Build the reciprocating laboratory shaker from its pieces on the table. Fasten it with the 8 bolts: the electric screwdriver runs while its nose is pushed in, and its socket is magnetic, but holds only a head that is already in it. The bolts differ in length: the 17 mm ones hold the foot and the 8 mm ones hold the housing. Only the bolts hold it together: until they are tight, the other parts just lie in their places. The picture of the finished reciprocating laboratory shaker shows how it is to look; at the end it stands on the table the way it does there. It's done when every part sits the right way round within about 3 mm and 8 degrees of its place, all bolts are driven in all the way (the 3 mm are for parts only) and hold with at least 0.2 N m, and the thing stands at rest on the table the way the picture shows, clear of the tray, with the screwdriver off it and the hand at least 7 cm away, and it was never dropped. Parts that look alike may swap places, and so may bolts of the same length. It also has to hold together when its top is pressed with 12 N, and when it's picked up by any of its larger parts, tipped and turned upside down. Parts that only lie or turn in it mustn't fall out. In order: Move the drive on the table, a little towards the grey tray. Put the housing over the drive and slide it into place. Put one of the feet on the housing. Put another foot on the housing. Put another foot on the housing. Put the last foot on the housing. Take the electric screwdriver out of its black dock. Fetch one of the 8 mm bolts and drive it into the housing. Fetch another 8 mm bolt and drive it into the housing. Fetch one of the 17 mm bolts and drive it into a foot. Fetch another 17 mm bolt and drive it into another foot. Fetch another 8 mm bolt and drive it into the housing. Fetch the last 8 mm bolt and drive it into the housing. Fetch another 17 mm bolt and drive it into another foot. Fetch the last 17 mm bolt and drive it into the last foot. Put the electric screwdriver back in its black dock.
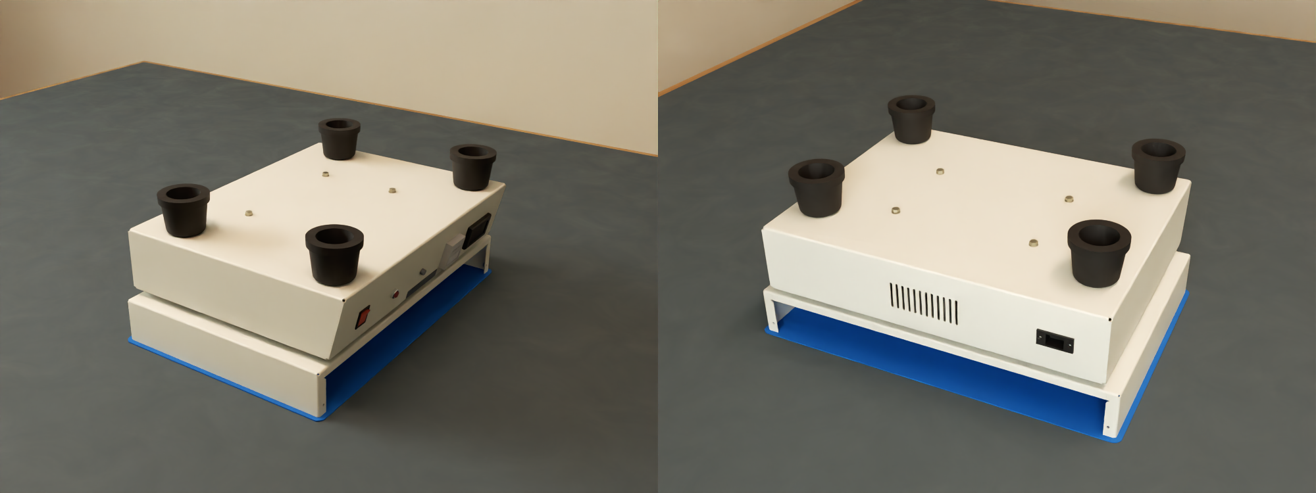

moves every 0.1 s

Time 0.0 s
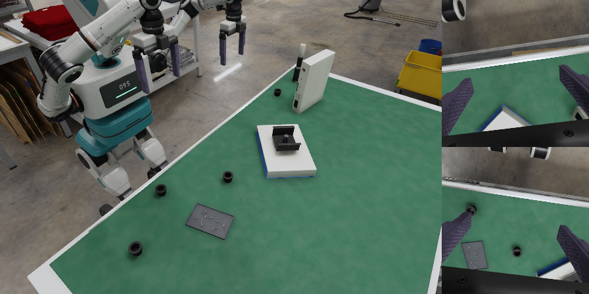C543 R452620454500600501561500579128e393587423 L515641547500600500561500579128e466599597

hold
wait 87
R500498500 L500498500
R500493500e500493500 L500493500e500493500
R500485500e500484499 L500485500e500485500
R500479500e500477499 L500479500e500478501
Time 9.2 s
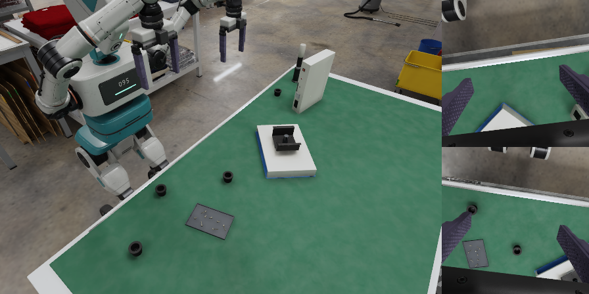C543 R452615454500600500561500579128e393583424 L515636547500600500561500579128e466596597

R500475500e500473499 L500475500e500474501
R500471500e500471499 L500471500e500471501
R500471500e501469498 L500471500e501470501
R500474500e501469496 L500474500e502471503
R501478500e502473494 L500479500e503475504
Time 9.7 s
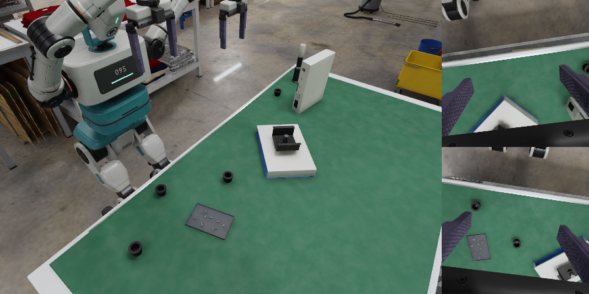C543 R452600454500600501561499579128e393569425 L515621547500600500561500579128e465581596

R501485500e502479493 L500485500e503481505
R500493500e502487493 L500493500
hold
hold
R500500500
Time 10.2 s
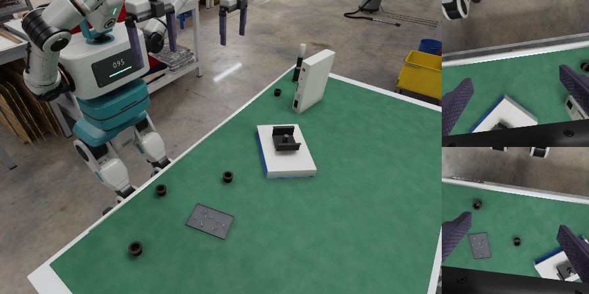C543 R452597454500600500562500579128e393564423 L515619547500600500561500579128e466576598

L500499500
hold
B500500502
R501500502 L499500503 B500500507
R503500504500499500500 L498500507500499500500 B500500513
R505500507500497500500 L497500511500497500500 B500500520
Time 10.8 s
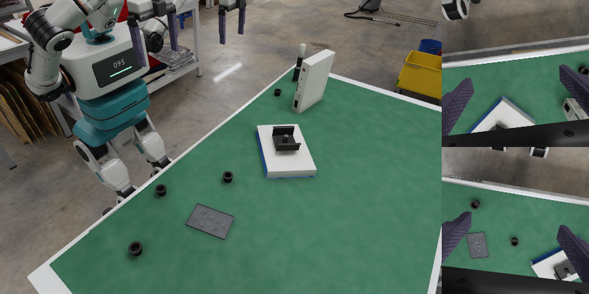C543 R454597456500600501559499581128e396564424 L514618552500600500559500581128e463577600

R505500508500497500500 L497500513500497500500 B500500527
R505500508500497500500 L496500514500497500500 B500500533
R505500508500497500500 L494500513500497500500 B500500539
R504499508500498500500 L494500512500497500500 B500500545
R504499508500498500500 L494500512 B500500550
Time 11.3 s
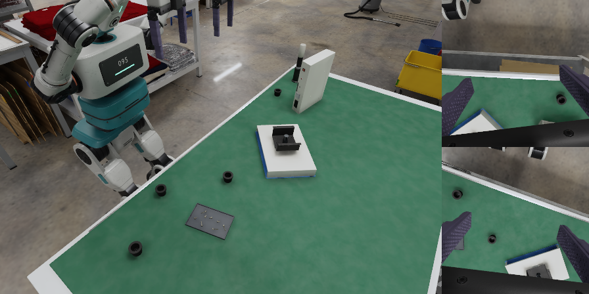C543 R463597472499600501543500590128e410565432 L504618577500600500542500591128e447581616

R503500508500497499500e500498509 L494499512500498500500 B500500555
R502500507500497499500 L494500511500497500500 B500500560
R502500507500498500500 L493500509 B500500565
R502500507500498500500 L493499508501498501500 B500500569
R501500506500498500500 L494500508501498501500e494500502 B500500572
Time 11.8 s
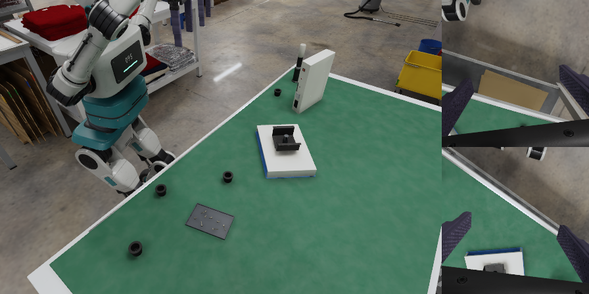C543 R470597497500600501515499599128e427565447 L479618610500600500515500599128e417586632

R500500505 L494500506500498500500 B500500575
R500500505500499500500 L494499504e493498500 B500500577
R500500505500498500500 L495500504500499500500 B500500579
R500500503 L496500503 B500500581
R500500502 L496500502501499501500e497497498 B500500582
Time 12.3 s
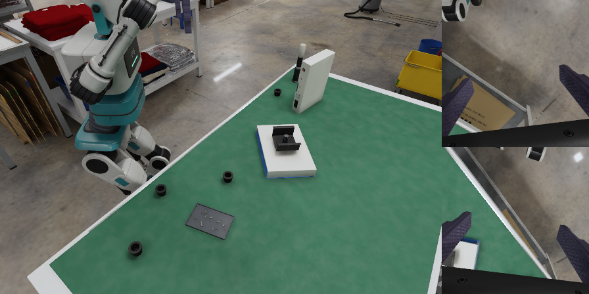C543 R468597528499600500482500598128e443565467 L441619637500600500482501598128e375586638

R500500502 L497499501 B500500582
L498499500 B500500582
B500500582
L500500500500500500500 B500500580
R500500499 L502500500 B500500578
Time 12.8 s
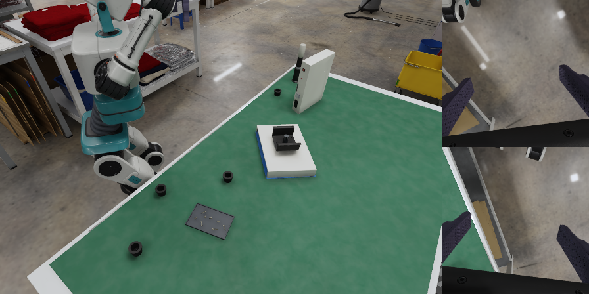C543 R458597556499600500452500588128e453565491 L397618651500600500451500587128e334585630

R501500497 L504500499 B500500576
R502499497 L505500499500501500500 B500500573
R502499497501501500500 L505499500 B500500570
R503500497500502500500 L506499500500501500500 B500500566
R503500496500502500500 L508500500500502500500 B500500562
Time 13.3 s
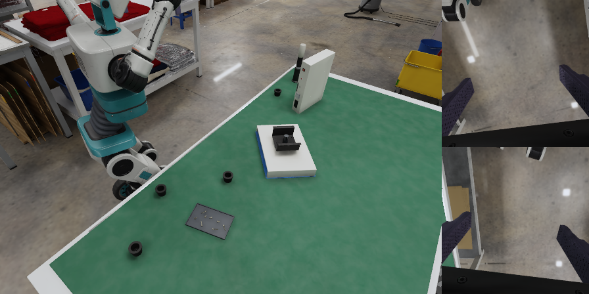C543 R443597575499600500431500572128e456564511 L359618651500600500430500571128e303584614

R504500496500502500500 L509500501500502501500e507498505 B500500557
R505500496500502500500 L510500502500502501500 B500500552
R506500495500502500500 L511500502500502500500 B500500546
R506500495500502500500 L511500502500502500500 B500500541
R506500495500502500500 L512500503500502500500 B500500535
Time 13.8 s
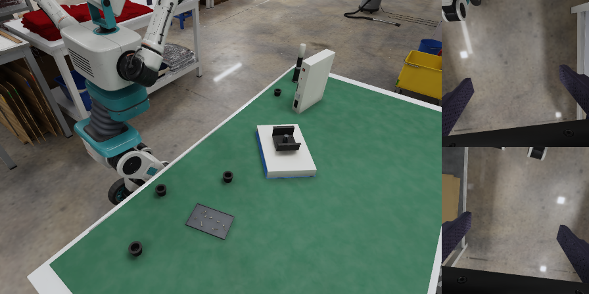C543 R432597585500600500420500560128e458564524 L338618646499600500420500560128e288582600

R507501495500502500500 L512500504500503500500 B500500529
R508500495500503500500 L513500504500503500500 B500500522
R508500495500503500500 L514500503500503500500 B500500516
R508500495500503500500 L514500504501503500500 B500500509
R507500495500503500500 L514499504501503499500 B502500503
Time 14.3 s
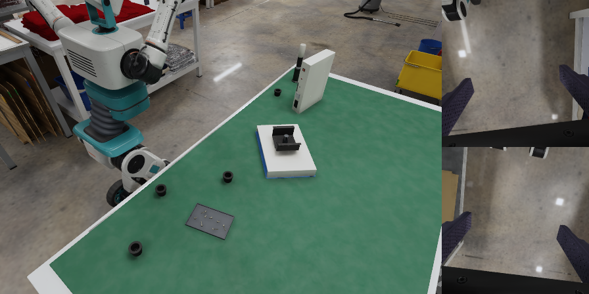C543 R430597586500600500419500558128e461564527 L334618645499600500418499558128e286578595

R507500495500503501500 L512500504500502499500 B512500500
R506500496 L509500504500502500500e506498506 B527500500
L507501504 B536500500
R503502502499501500500 L505502503 B535500500
B523500500
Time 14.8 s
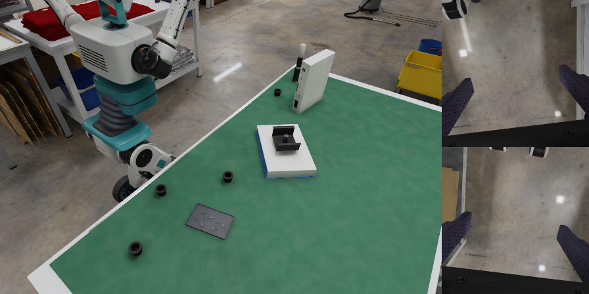C543 R441597596499600500421499561128e472564536 L347619658499600500420500560128e297576608

B508500499
R499498497 L499499498 B500500495
R502499496 L504499500500501500500 B500500488
R506500496500502500500 L511500503500502500500 B502500481
R509501496500503500500 L515501504500503500500 B505500474
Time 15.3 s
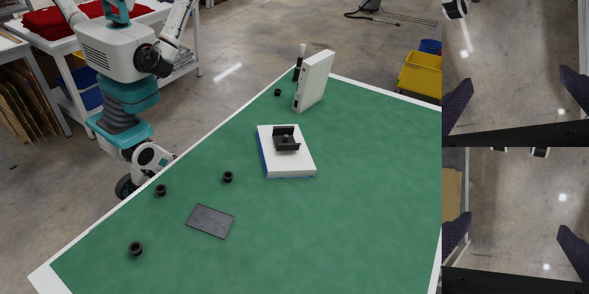C543 R445597595500600500423500563128e475564535 L353618661500600500422500563128e304575614

R508500494500503500500 L514500503500503500500 B507500468
R507500494500503500500 L514499503500503500500 B508500462
R507500494500503500500 L514500502500503500500 B509499456
R506500493500503500500 L514500501500503500500 B510499451
R506500493500503500500 L513500500 B511500446
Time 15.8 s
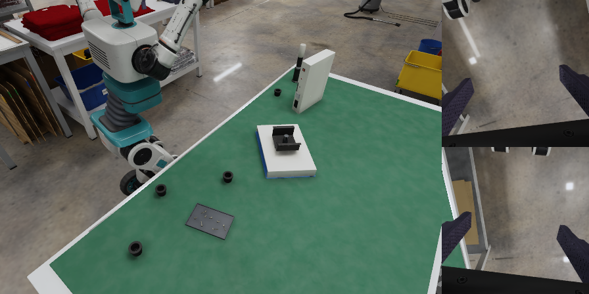C543 R463597584500600500439500580128e482564520 L389618668499600500439500579128e329571630

R505500495500502500500 L511500500500502499500 B512500441
R503500495500502500500 L511500500500503499500 B513499436
R504500494500502500500 L512500499 B514499432
R504500493500502500500 L511500498501502500500 B515499428
R502500495 L508500498 B515499425
